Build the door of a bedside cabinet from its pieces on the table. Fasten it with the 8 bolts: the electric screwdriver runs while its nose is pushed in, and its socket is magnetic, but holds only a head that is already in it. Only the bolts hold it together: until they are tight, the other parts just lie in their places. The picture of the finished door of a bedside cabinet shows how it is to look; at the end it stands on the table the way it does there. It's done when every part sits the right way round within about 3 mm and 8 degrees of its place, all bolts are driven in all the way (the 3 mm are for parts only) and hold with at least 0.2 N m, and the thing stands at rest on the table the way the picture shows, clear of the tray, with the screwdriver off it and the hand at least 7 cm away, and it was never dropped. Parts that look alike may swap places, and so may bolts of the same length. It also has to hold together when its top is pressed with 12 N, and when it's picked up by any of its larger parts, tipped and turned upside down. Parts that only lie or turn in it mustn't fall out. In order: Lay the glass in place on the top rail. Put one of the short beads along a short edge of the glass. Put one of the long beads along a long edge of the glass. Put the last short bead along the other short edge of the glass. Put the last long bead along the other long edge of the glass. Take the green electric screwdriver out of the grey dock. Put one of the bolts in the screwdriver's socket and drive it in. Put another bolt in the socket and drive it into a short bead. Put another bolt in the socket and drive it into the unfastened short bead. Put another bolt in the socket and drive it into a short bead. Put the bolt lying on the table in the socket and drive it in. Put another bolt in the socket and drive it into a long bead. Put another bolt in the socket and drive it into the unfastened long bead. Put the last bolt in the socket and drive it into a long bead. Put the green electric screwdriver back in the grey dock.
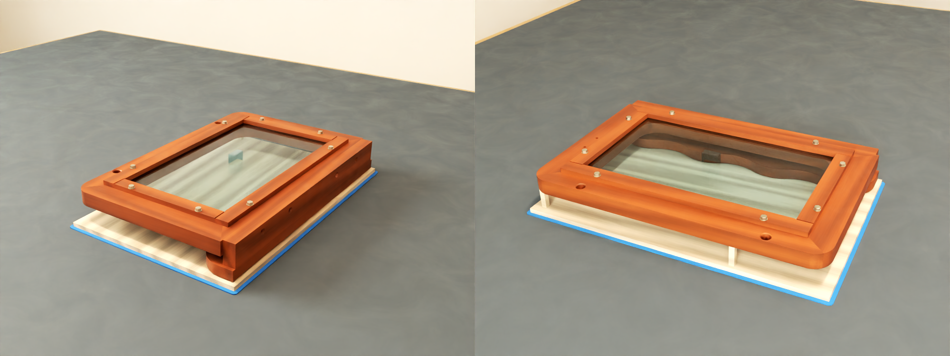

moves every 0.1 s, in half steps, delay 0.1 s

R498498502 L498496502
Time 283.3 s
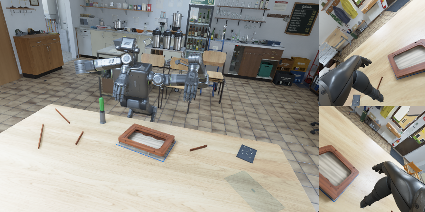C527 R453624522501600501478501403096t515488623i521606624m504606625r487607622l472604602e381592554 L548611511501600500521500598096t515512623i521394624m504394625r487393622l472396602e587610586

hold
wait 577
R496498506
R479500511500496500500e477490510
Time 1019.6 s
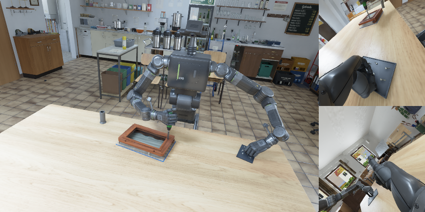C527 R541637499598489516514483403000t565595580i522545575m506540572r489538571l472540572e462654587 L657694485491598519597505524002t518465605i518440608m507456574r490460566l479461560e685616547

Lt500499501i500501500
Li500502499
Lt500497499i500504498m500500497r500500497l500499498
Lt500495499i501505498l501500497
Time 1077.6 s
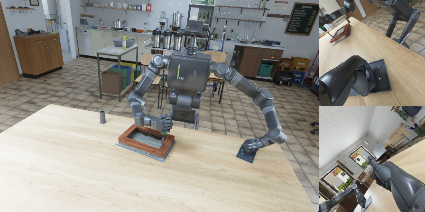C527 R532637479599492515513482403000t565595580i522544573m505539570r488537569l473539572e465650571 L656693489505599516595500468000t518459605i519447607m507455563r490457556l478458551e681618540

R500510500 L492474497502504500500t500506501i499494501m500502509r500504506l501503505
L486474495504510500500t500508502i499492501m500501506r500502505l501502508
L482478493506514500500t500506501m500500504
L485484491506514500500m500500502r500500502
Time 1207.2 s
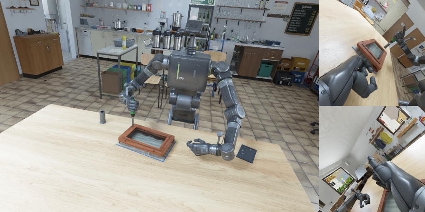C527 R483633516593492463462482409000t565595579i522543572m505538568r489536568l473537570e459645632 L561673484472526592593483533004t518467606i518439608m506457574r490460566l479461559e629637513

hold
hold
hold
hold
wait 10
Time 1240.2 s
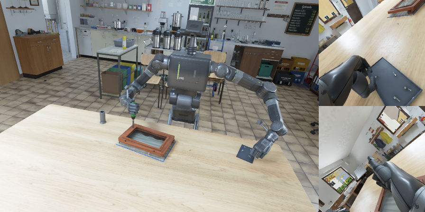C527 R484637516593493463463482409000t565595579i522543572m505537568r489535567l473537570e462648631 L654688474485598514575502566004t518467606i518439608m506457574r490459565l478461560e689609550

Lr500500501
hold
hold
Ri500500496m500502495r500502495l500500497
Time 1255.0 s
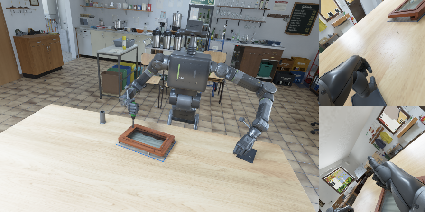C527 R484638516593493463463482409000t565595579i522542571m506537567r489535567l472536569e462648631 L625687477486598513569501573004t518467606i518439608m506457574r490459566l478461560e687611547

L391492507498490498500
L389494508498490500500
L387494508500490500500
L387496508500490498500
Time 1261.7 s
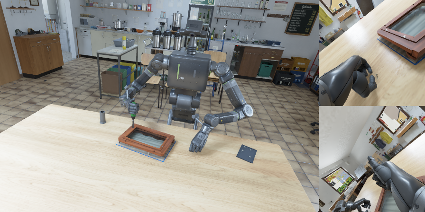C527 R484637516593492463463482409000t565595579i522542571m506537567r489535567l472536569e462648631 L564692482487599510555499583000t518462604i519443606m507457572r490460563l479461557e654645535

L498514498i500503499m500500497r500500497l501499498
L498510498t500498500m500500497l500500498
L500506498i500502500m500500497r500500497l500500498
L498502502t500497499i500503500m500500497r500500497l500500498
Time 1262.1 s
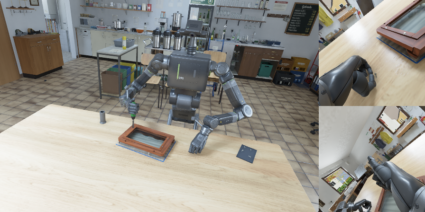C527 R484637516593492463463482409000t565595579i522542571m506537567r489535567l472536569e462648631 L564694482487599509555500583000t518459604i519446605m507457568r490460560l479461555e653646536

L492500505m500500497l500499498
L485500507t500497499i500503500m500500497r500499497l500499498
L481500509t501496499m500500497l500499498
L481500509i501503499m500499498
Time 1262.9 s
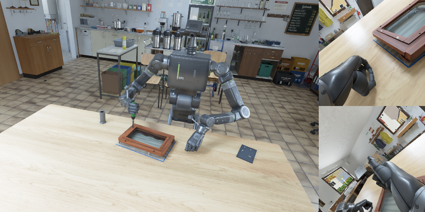C527 R484637516593492463463482409000t565595579i522542571m506537567r489535567l472536569e462648631 L558694486486599509555500583000t518458605i520447606m507455563r490458556l478459551e649649536

L496500502t500496499r500499500
L500494498t500497499l500500501
L502482496500498500500t500501500i500499500m500502503r500500502
L506474498500492502500t500505501i499495501m500503506r500502506l501502505
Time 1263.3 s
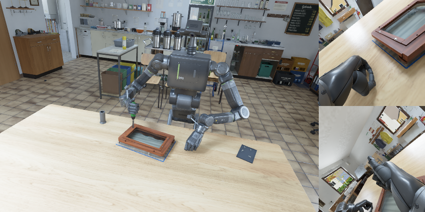C527 R484637516593492463463482409000t565595579i522542571m506537567r489535567l472536569e462648631 L558693486487599509555500584000t517459605i519447607m507455564r490457557l478458552e649649536

L512476501502482504500t500508502i499492501m500501506r500502508l501502507
L516486505502472504500t500507501
L518490507500468504500m500500502r500501503l500501504
L513494509500470504500m500500502r500500502l500500502
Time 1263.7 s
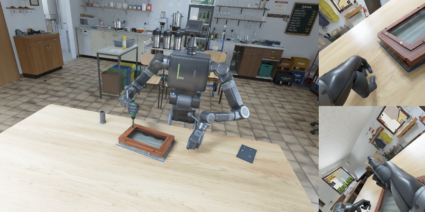C527 R484637516593492463463482409000t565595579i522542571m506537567r489535567l472536569e462648631 L560689487483598507541501591003t517466607i518439608m507457570r490459565l479461559e650650540

L512494505500476502500m499500504l500500501e501510518
L506498500500484502500r500500501
L504498498500492500500
hold
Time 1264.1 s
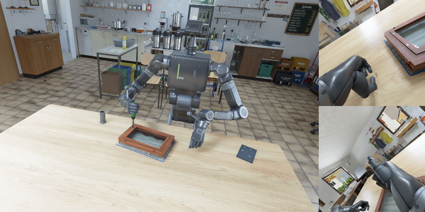C527 R484637516593492463463482409000t565595579i522542571m506537567r489535567l472536569e462648631 L562688488480598504530502595004t517467606i518439608m506457573r490460566l479461560e650652543

hold
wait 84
L498500496
L497504490500502498500t500497499i500503499m500499500r500500499l500500499
L495506482502502496500t501495498i501504498m500500497r500500497l501500497
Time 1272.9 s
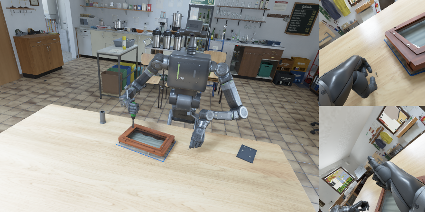C527 R484637516593492463463482409000t565595579i522542571m506537567r489535567l472536569e462648631 L562688487481598504530502595004t517467606i518439608m506457574r490460566l479461559e650652542

L495506480502502494500t501494497i501506497
L497504484502502494500i501504498m500500497r500500497
Lt499503502i499498502m500500502r500500502l500500502
Lr500500502l500500502
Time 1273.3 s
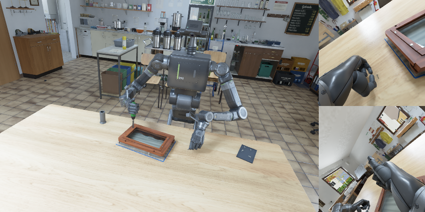C527 R484637516593492463463482409000t565595579i522542571m506537567r489535567l472536569e462648631 L561689485484599506531499595000t518461604i519444606m506457571r490460563l479461557e648652540

hold
Lm500499502r500500501l500500501
Lr500500501
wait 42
Lt500498500i500503500
L500506496t500498499i500502499
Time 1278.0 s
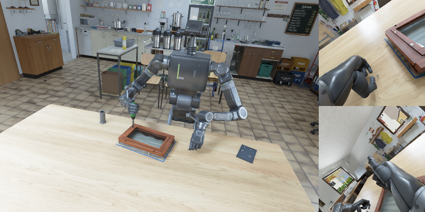C527 R484637516593492463463482409000t565595579i522542571m506537567r489535567l472536569e462648631 L561689485484599506531499595002t517466607i518440608m506456574r490460566l479461559e648652540

L500514496500502500500t501496498i501504498m500500498r500500498l500500498
L500520498t501494497i501505497m500500497r500500497
L498520498i501505497m500500497l501500497
L498516498m500500497r500500497l501499497
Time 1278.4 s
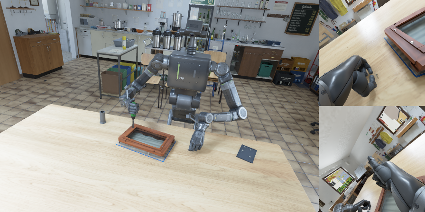C527 R484637516593492463463482409000t565595579i522542571m506537567r489535567l472536569e462648631 L561692485485599506532499595000t518460604i519446606m506456571r490460563l479461557e648652541

L498512498t500498499i500502499m500500497r500500497
L500508498t500498499i500502500m500500497l500500498
L500506498i500503500m500500497r500500497l500500498
L494502500t500498500m500500497l500500498
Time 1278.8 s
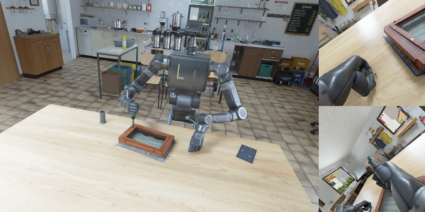C527 R484637516593492463463482409000t565595579i522542571m506537567r489535567l472536569e462648631 L561694484485599506532500595000t518459604i519447606m506456567r490460560l479460554e647652541

L488500501t500497499m500500497r500499497l500499498
L484500503t500496499i500503499m500500497l500499498
L482500503m500499498r500499498
L482500505i501504499m500499498r500499498l500499499
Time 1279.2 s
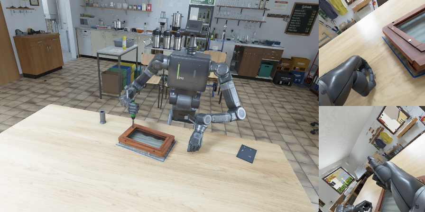C527 R484637516593492463463482409000t565595579i522542571m506537567r489535567l472536569e462648631 L558694485484599506532500595000t518459605i519447606m506456564r490459557l479459552e645653541

L480498505t501496498l500499499
L481500507r500499499
L481500507r500498499
L482500505t500495498i500504498
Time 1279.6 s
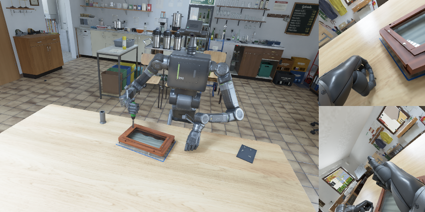C527 R484637516593492463463482409000t565595579i522542571m506537567r489535567l472536569e462648631 L555694487484599506532500595000t518459605i520448607m506455563r490458556l478458551e642655541

L482500505
L482500503
L482500505t501496498i501503499
L490498501t501495498i501504498
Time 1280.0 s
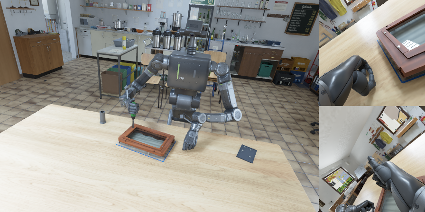C527 R484637516593492463463482409000t565595579i522542571m506537567r489535567l472536569e462648631 L551694488484599506532500595000t518458605i519448607m506455563r490457556l478458551e639656541

L496494500
L502486498t500498499i500502499m500500502r499501502l500501501
L502478500500498502500t500501500i500499500m500501507r500501503l501503503
L510476505500490504500t500508501i499492501m500500508r500502508l501502507
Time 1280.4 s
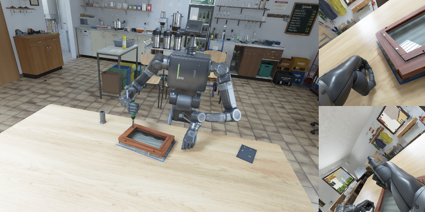C527 R484637516593492463463482409000t565595579i522542571m506537567r489535567l472536569e462648631 L551691488484599505531500595000t518459606i519447607m506456567r490458558l479460553e639656541

L515478511500480506500i499492501m500501508r500501505l500501505
L519484511500478506500m500500506l500500503e511508521
L513490509500482504500t500503500i499498500r500500502l500500502
L510496503500490502500
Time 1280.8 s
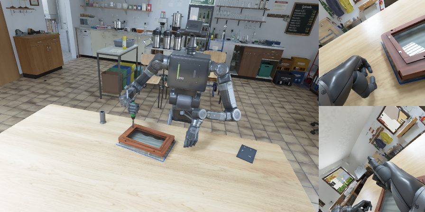C527 R484637516593492463463482409000t565595579i522542571m506537567r489535567l472536569e462648631 L554688490480598503520501598003t518466607i518439608m506456574r490459563l479461557e641657544

Lr500500502l500500502
Lr500500502
L500500498r500501501
Lr500501501
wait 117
L514500495500506500500
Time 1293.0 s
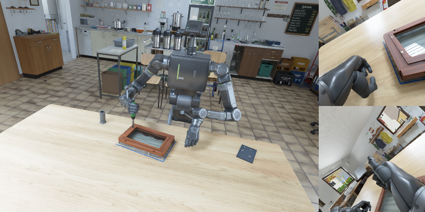C527 R484637516593492463463482409000t565595579i522542571m506537567r489535567l472536569e462648631 L554688491480598502518501598004t518467606i518439608m506456574r490460566l478461559e641657545

L537500490500514500500
L565498486500526498500
L587494482500534498500
L598492479500540500500
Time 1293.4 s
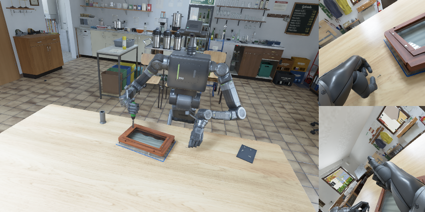C527 R484637516593492463463482409000t565595579i522542571m506537567r489535567l472536569e462648631 L565688489481598505533501594004t518467606i518439608m506456574r490460566l478461559e653651544

L602492477500542500500
L602494479502544500500
L602492479502544500500
L600492479500542500500
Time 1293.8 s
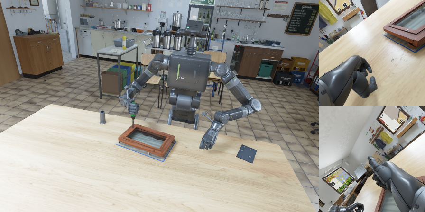C527 R484637516593492463463482409000t565595579i522542571m506537567r489535567l472536569e462648631 L584687485484598511558501581004t518467606i518439608m506456574r490460566l478461559e673632542

L600494479500542498500
L600496479500542498500
R498508498 L600496477500542498500
L598496479500542500500
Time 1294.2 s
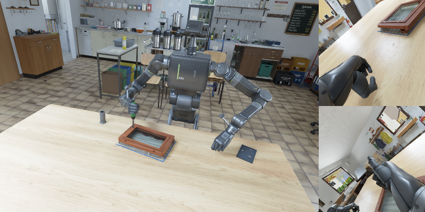C527 R484637516593493463463482409000t565595579i522542571m506537567r489535567l472536569e462648631 L604686482489598514578500563004t518467606i518439608m506456574r490460566l478461559e682617541

L598494481500544500500
L598492481500544500500
L598492481500544500500
L598494481500544500500
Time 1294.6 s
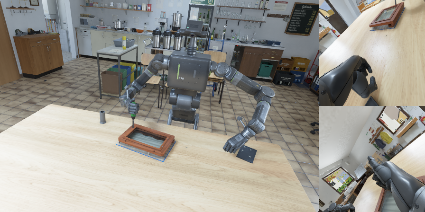C527 R484637516593493463463482409000t565595579i522542571m506537567r489535567l472535569e462648631 L626684478493598516594501535004t518467606i518439608m506456574r490460566l478461559e683614541

L596496481500544498500
L594496480500544498500
L593494482500542498500
L585500482500538498500
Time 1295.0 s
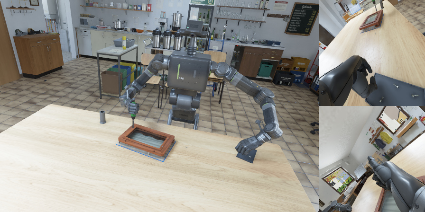C527 R484637516593493463463482409000t565595579i522542571m506537567r489535567l472535569e462648631 L642684475497599517599501511004t518467606i518439608m506456574r490460566l478461559e680616537

Rl500501497 L573508483500532498500t500499500i500501500
L549520487500524498500t500498499i500502499
L527526492500514498500t500496498i501504498m500500497r500500498l501500498
L508522497t500499500i500501500m499500500r500500501l501500500
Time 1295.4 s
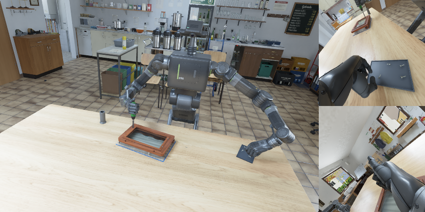C527 R484637516593493463463482409000t565595579i522542571m506537567r489535567l473536569e462648631 L654687472500599517600501494000t518464605i519442607m506456573r490460565l479461558e675619531

Li500499501m500500501r500500501l500500501
hold
hold
Lt500501500
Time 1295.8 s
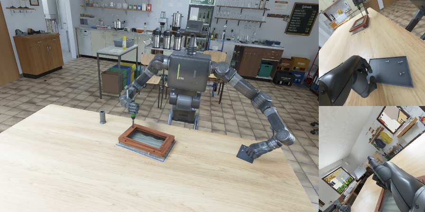C527 R484637516593493463463482409000t565595579i522542571m506537567r489535567l473536569e462648631 L654688472500599517600501494002t518465606i518440608m506456575r490460566l479461560e675619531

hold
hold
hold
hold
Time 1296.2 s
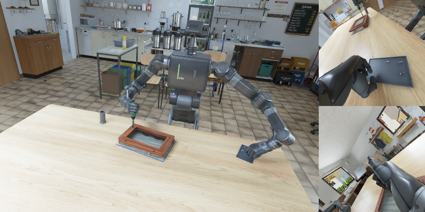C527 R484637516593493463463482409000t565595579i522542571m506537567r489535567l473536569e462648631 L654688472500599517600501494003t518466606i518440608m506456575r490460566l478461560e675619531

hold
hold
hold
hold
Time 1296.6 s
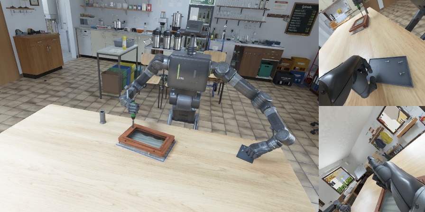C527 R484637516593493463463482409000t565595579i522542571m506537567r489535567l473536569e462648631 L654688472500599517600501494003t518466606i518440608m506456575r490460566l478461560e675619531

hold
hold
hold
hold
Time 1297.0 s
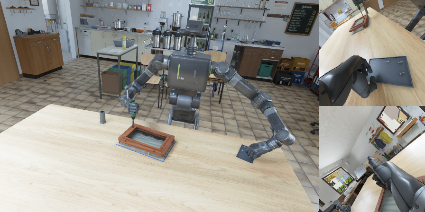C527 R484637516593493463463482409000t565595579i522542571m506537567r489535567l473536569e462648631 L654688472500599517600501494003t518466606i518440608m506456575r490460566l478461560e675619531

hold
hold
hold
hold
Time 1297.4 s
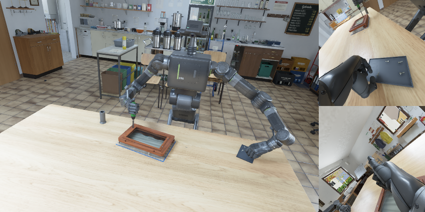C527 R484637516593493463463482409000t565595579i522542571m506537567r489535567l473536569e462648631 L654688472500599517600501494003t518466606i518440608m506456575r490460566l478461560e675619531

hold
hold
hold
hold
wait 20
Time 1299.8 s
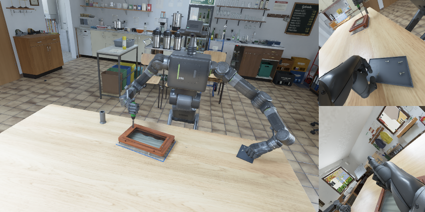C527 R484637516593493463463482409000t565595579i522542571m506537567r489535567l473536569e462648631 L654688472500599517600501494003t518466606i518440608m506456575r490460566l478461560e675619531

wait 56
L498504500t500499500i500501500
L498510498500500498500t500497499i500503499m500500499r500500499l500500499
L496518498t501495498i501505498m500500497r500500497l501500497
L496522498498500498500t501494497i501506497
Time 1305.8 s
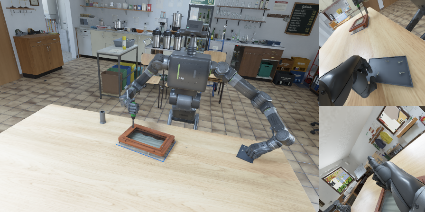C527 R484637516593493463463482409000t565595579i522542571m506537567r489535567l473536569e462648631 L654689472501599517600500494000t518464606i518442608m506456574r490460566l478461559e674620530

L496520500m500500497r500500497l501499497
L498514502t500497499i500503499m500500497r500500497l501500497
L498508500t500498500m500500497r500500497l500500498
L498506500t500498500i501502500m500500497r500500497l500500498
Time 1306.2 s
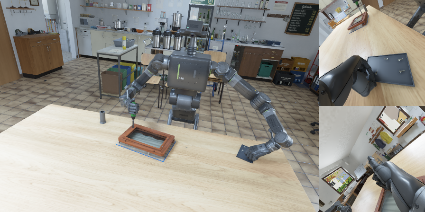C527 R484637516593493463463482409000t565595579i522542571m506537567r489535567l473536569e462648631 L654693473501599516600500494000t518459604i519447606m507456570r490460562l479460555e673621531

L498502502t500497499i501503499m500500497r500500497l500500498
L497500508t500497499m500500497l500499498
L499498514t500497499i500503499m500500497r500499497l500499498e515488513
L501498520m500500497
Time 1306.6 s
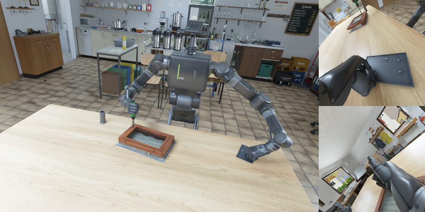C527 R484637516593493463463482409000t565595579i522542571m506537567r489535567l473536569e462648631 L654694474502599516600499494000t518459604i520447606m507456566r490460559l479460553e674621532

L500498522t500496499i500504499l500499499
L498498522m500499498r500499499l500499499
L498498522
L498498522t501495498i501505498m500499499r499499499
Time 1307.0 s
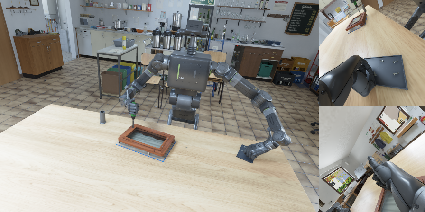C527 R484637516593493463463482409000t565595579i522542571m506537567r489535567l473536569e462648631 L654694478502599516600499494000t518459605i519447607m507456563r490458557l478459551e678619536

L498498522r499499499
L499498520
L501498520i501505497
L500498522r500499500
